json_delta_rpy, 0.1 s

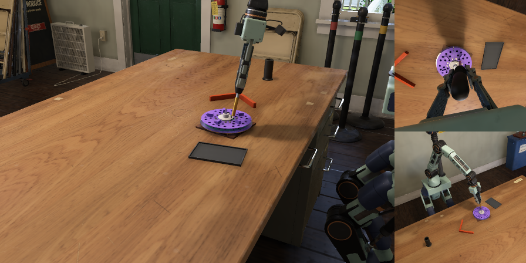R 504 258 163, 11 19 -98, -44 89 13, 32. Base. Camera 110 1312 509, 42 -81 -42, -89 -46 1

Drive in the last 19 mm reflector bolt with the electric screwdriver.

{"arm": {"position": {"x": 3.6, "y": 1.6, "z": 1.6}, "rotation": {"roll": -3.3, "pitch": 1.8, "yaw": 0.0}, "grip": 0.00}}
